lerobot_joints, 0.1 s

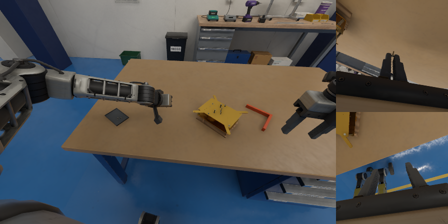R joints 83 64 -75 107 90 -99 43, 420 -300 212, 0 0 -100, 0 -100 0, 60. L joints 83 40 -107 99 37 -46 -89, 570 140 95, 66 -17 -73, 0 98 -22, 6. Torso joints 393. Base. Head 14 45. Camera 119 19 509, 69 17 -71, 24 -97 0
{"right_j1.pos": 83.2, "right_j2.pos": 63.7, "right_j3.pos": -75.1, "right_j4.pos": 107.3, "right_j5.pos": 89.7, "right_j6.pos": -99.2, "right_j7.pos": 43.2, "right_grip.pos": 55, "left_j1.pos": 83.1, "left_j2.pos": 40.5, "left_j3.pos": -107.4, "left_j4.pos": 99.2, "left_j5.pos": 37.0, "left_j6.pos": -46.1, "left_j7.pos": -89.2, "left_grip.pos": 6, "t1.pos": 393.2, "forward.pos": 0.0, "left.pos": 0.0, "turn_left.pos": 0.0, "pan.pos": 13.7, "tilt.pos": 45.0}

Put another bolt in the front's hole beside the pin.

{"right_j1.pos": 83.2, "right_j2.pos": 63.7, "right_j3.pos": -75.1, "right_j4.pos": 107.3, "right_j5.pos": 89.7, "right_j6.pos": -99.1, "right_j7.pos": 43.2, "right_grip.pos": 55, "left_j1.pos": 79.6, "left_j2.pos": 34.9, "left_j3.pos": -105.7, "left_j4.pos": 98.8, "left_j5.pos": 23.0, "left_j6.pos": -49.8, "left_j7.pos": -83.2, "left_grip.pos": 0, "t1.pos": 393.2, "forward.pos": 0.0, "left.pos": 0.0, "turn_left.pos": 0.0, "pan.pos": 13.7, "tilt.pos": 45.0}
